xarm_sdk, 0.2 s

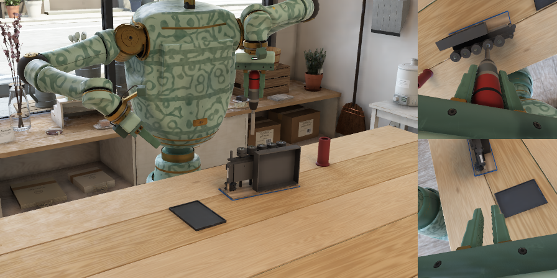R 432 -330 197, 13 69 -71, 98 -18 0, 14. L 463 -15 299, 0 1 -100, -65 -76 -1, 31. Base. Camera 1655 -979 680, -78 53 -32, 56 83 1
right.set_servo_cartesian([431.7, -330.1, 196.8, 179.8, -44.7, 80.0])
right.set_gripper_position(107)
left.set_servo_cartesian([462.7, -14.8, 299.2, -179.6, 0.6, -40.4])
left.set_gripper_position(242)
base.move(0.0, 0.0, 0.0)

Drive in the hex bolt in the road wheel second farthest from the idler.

right.set_servo_cartesian([431.6, -330.1, 196.6, 179.8, -44.7, 80.0])
left.set_servo_cartesian([462.8, -15.0, 299.6, -179.6, 0.7, -40.4])
left.set_gripper_position(2)
